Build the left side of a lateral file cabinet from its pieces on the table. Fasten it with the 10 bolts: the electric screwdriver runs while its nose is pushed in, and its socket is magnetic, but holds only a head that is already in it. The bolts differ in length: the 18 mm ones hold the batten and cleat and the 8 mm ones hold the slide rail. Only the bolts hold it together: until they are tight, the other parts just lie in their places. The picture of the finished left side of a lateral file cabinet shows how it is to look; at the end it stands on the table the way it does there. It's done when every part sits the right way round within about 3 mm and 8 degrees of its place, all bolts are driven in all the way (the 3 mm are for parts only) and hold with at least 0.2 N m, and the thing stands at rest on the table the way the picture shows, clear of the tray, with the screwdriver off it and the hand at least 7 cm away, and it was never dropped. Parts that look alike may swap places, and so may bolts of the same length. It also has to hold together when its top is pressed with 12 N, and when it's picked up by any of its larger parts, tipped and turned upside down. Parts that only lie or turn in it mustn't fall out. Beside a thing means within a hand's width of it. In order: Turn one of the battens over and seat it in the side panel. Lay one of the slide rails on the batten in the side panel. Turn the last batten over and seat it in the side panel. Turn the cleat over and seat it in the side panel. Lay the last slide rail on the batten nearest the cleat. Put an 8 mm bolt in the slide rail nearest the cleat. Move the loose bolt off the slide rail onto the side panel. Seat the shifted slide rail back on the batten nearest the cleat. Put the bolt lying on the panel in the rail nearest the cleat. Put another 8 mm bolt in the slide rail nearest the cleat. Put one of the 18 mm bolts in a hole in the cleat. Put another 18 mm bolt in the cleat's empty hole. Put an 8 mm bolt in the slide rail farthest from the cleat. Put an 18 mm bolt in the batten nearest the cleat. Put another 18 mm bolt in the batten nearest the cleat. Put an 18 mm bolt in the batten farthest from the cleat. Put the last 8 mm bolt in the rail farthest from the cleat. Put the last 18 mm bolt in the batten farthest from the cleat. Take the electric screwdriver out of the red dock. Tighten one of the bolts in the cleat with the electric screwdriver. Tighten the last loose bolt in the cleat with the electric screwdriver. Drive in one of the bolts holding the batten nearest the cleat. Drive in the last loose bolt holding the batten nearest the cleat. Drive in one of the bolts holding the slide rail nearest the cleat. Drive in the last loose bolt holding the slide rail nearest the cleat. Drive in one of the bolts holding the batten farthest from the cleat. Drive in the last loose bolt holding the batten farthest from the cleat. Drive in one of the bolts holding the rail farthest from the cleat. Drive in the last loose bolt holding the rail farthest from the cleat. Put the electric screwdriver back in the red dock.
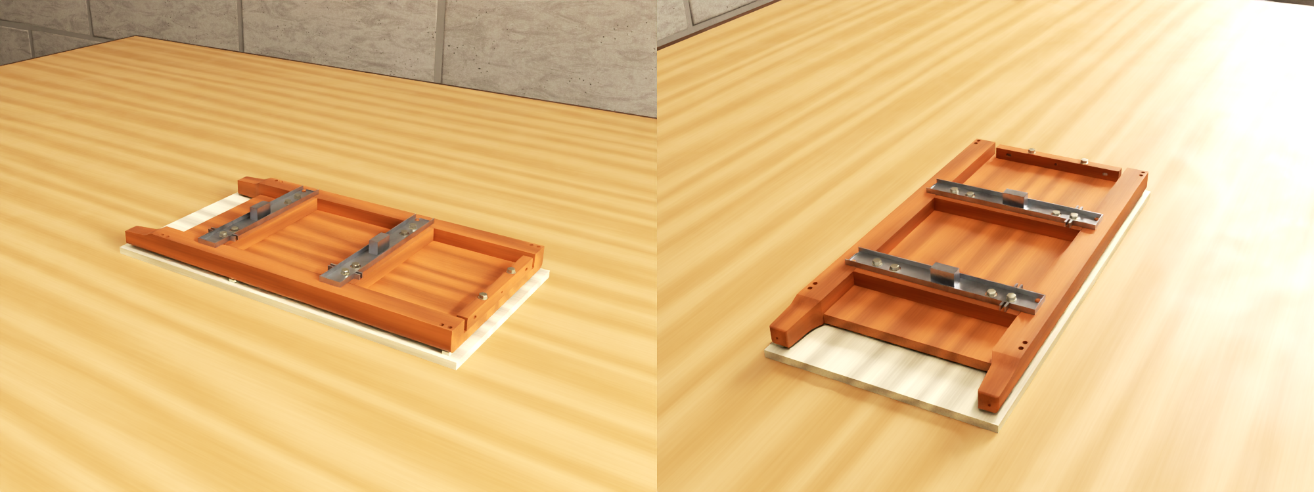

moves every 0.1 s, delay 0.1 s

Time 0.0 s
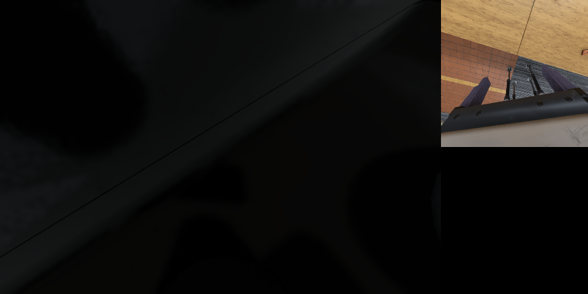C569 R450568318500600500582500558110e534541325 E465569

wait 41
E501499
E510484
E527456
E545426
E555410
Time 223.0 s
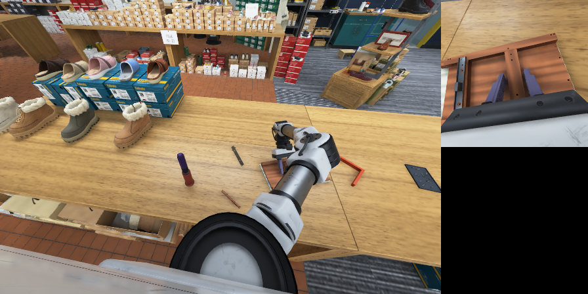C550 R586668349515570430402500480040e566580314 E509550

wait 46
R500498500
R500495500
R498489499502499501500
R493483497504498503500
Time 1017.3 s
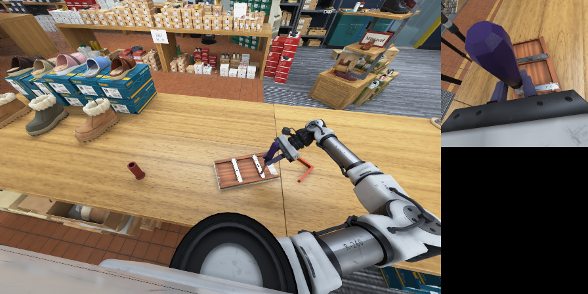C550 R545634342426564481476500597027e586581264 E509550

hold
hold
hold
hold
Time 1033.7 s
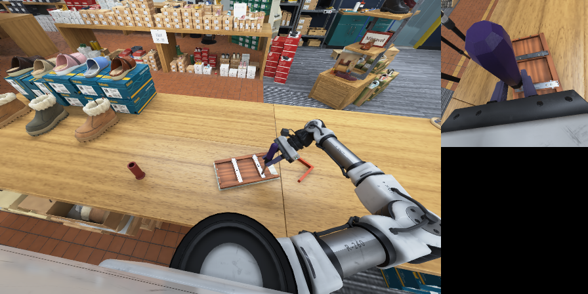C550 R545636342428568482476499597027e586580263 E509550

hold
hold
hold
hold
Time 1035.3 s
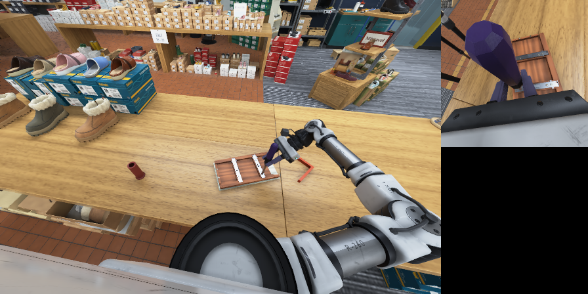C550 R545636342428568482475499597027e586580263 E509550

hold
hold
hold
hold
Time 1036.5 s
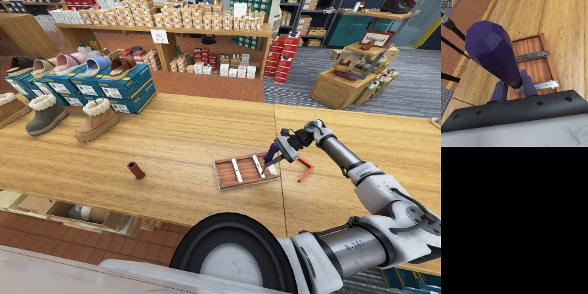C550 R545636342428568482476499597027e586580263 E509550

hold
hold
hold
hold
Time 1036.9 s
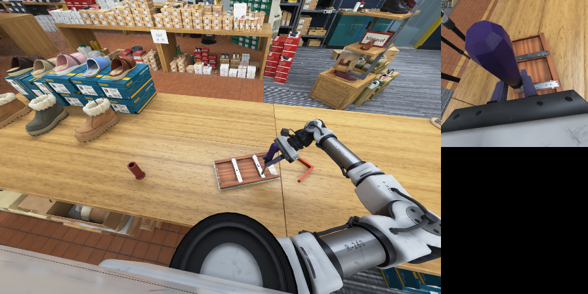C550 R545636342428568482476499597027e586580263 E509550

hold
hold
hold
hold
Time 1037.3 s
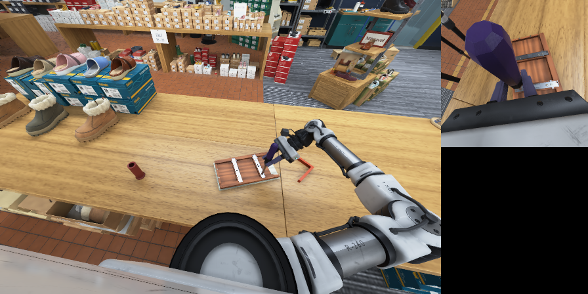C550 R545636342428568482476499597027e586580263 E509550

hold
hold
hold
hold
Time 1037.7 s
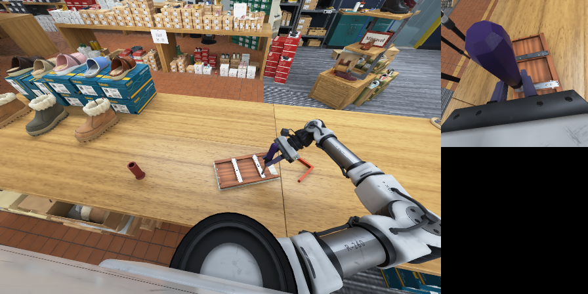C550 R545636342428568482476499597027e586580263 E509550

hold
hold
hold
hold
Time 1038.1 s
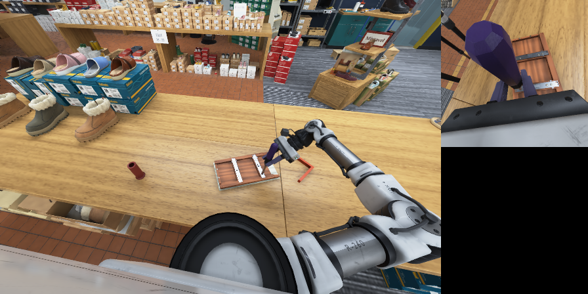C550 R545636342428568482476499597027e586580263 E509550

hold
hold
hold
hold
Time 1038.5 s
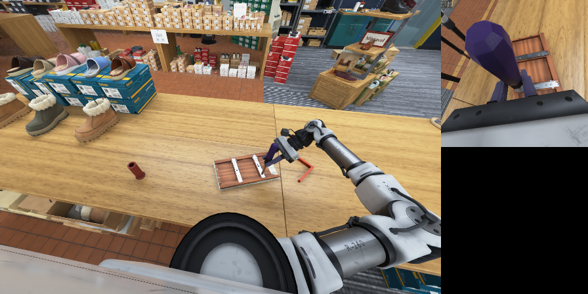C550 R545636342428568482476499597027e586580263 E509550

hold
hold
hold
hold
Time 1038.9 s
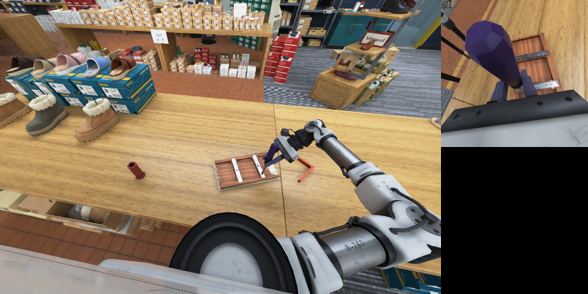C550 R545636342428568482476499597027e586580263 E509550

hold
hold
hold
hold
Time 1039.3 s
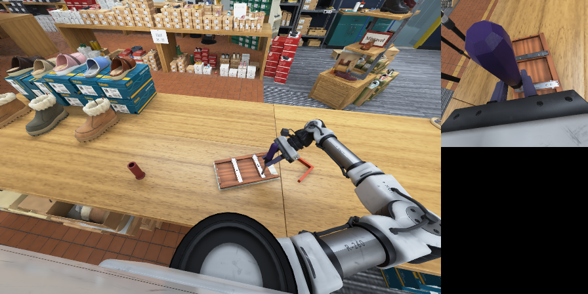C550 R545636342428568482476499597027e586580263 E509550

hold
hold
hold
hold
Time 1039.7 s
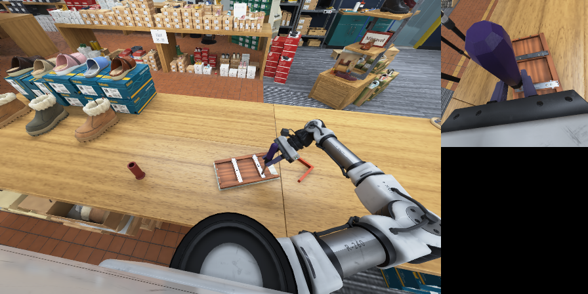C550 R545636342428568482476499597027e586580263 E509550

hold
hold
hold
hold
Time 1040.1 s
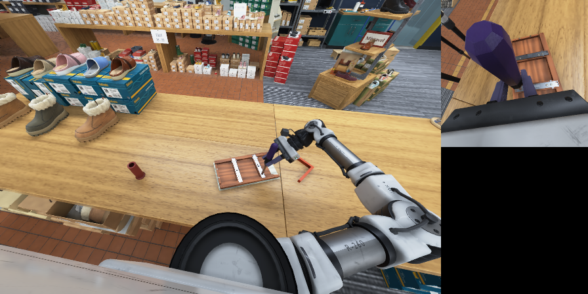C550 R545636342428568482476499597027e586580263 E509550

hold
hold
hold
hold
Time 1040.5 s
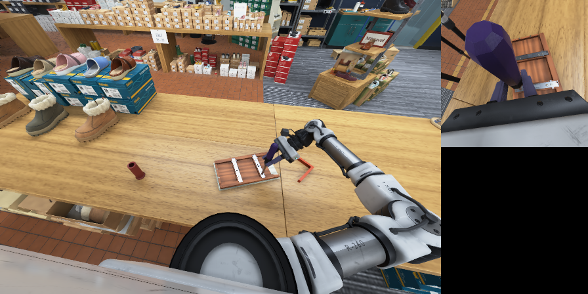C550 R545636342428568482476499597027e586580263 E509550

hold
hold
hold
hold
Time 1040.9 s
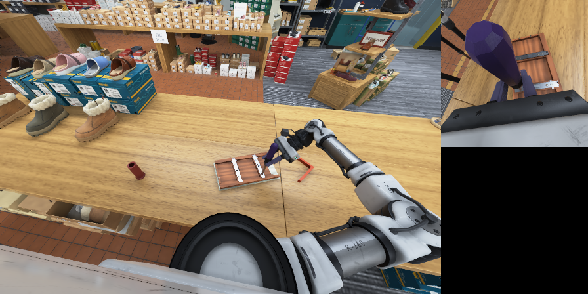C550 R545636342428568482476499597027e586580263 E509550

hold
hold
hold
hold
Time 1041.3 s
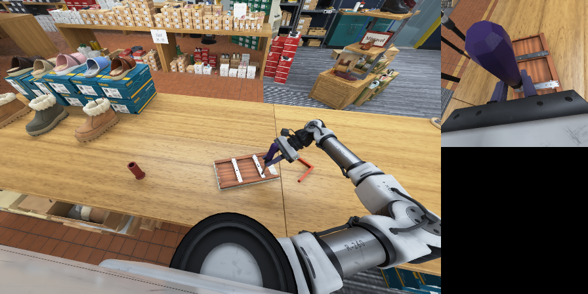C550 R545636342428568482476499597027e586580263 E509550

hold
hold
hold
hold
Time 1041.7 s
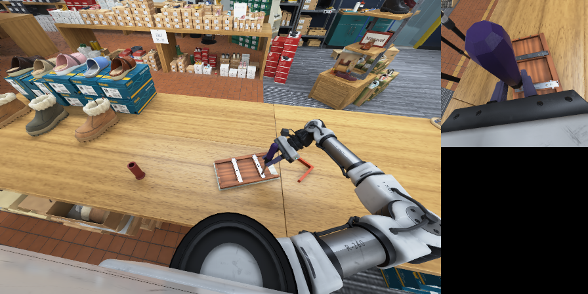C550 R545636342428568482476499597027e586580263 E509550

hold
hold
hold
hold
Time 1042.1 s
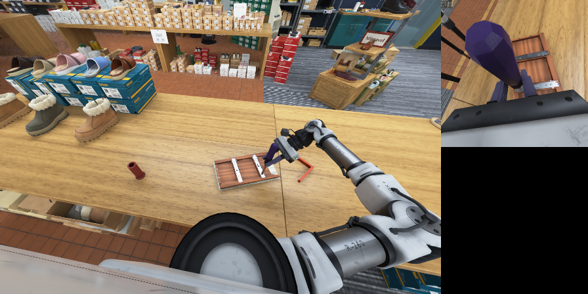C550 R545636342428568482476499597027e586580263 E509550

hold
R499500500500500498500
R496500499501500495500
R491501498502500490500
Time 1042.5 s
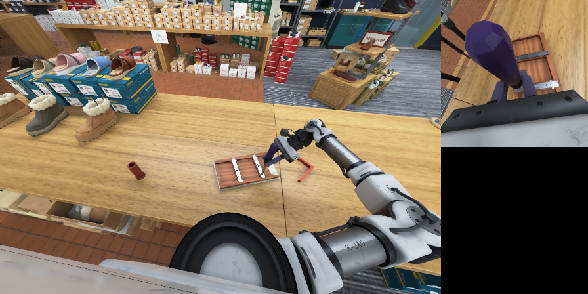C550 R545636342429568482475499597027e586579263 E509550

R486502497503500485500
R483503496504500482500
R482505496504500480500
R484505497504500482500
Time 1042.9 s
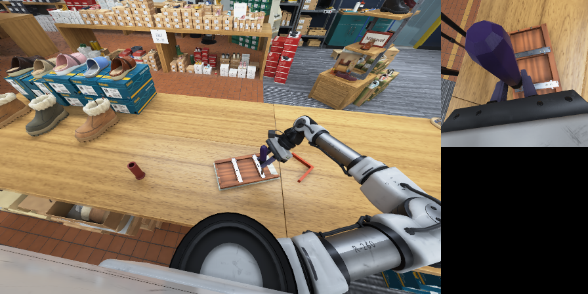C550 R539637341446583486475500597027e587572262 E509550

R488504498503500485500
R492500499502500490500
R496497499501500494500
R497494499
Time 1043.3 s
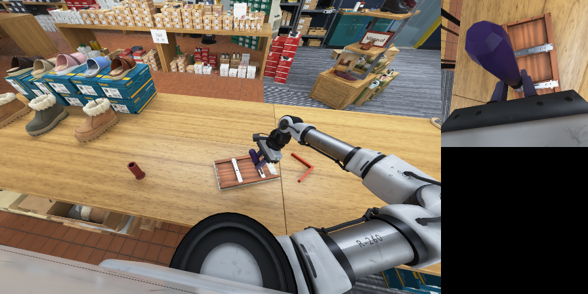C550 R534639340462592489476501597027e586562263 E509550

R497492499500500501500
R493488499499500505500
R488483497498500509500
R481483496497500514500
